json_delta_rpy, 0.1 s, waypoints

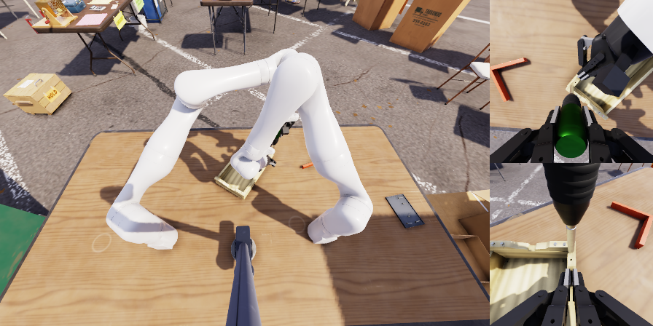R 410 -134 839, 57 -39 -72, -56 -83 0, 3. L 457 -168 972, 0 0 -100, -8 100 0, 32. Camera -90 -2 1573, 54 -2 -84, -3 -100 0

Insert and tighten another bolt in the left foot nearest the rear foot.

{"right": {"position": {"x": 0.0, "y": -0.3, "z": -2.9}, "rotation": {"roll": 0.3, "pitch": 0.1, "yaw": -0.4}, "grip": 0.06}, "left": {"position": {"x": 0.0, "y": 0.0, "z": -4.0}, "rotation": {"roll": -0.2, "pitch": 0.2, "yaw": -0.1}, "grip": 0.00}}
